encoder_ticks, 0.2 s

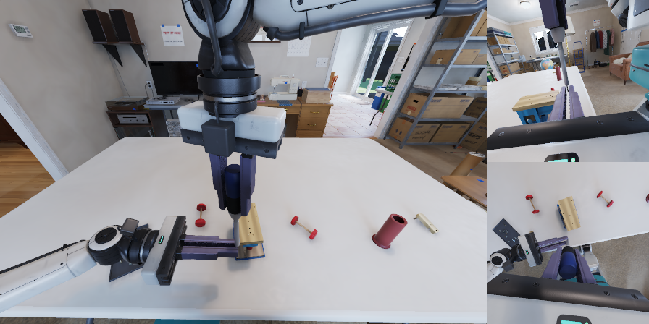R joints 138 8 -107 92 -42 83 93, 361 15 279, 0 0 -100, -35 -94 0, 30. L joints 36 61 -60 118 146 -36 89, 362 24 134, 3 -99 -11, -100 -3 0, 8. Torso joints 266. Base. Camera 159 0 496, 84 0 -54, 0 -100 0
3623,2141,825,3091,1571,2996,3109,30,2453,2737,1369,3390,3710,1636,3065,8,266,0,0,2048

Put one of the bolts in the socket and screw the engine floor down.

3624,2141,826,3090,1572,2997,3109,0,2452,2737,1369,3390,3710,1636,3065,17,266,0,0,2048
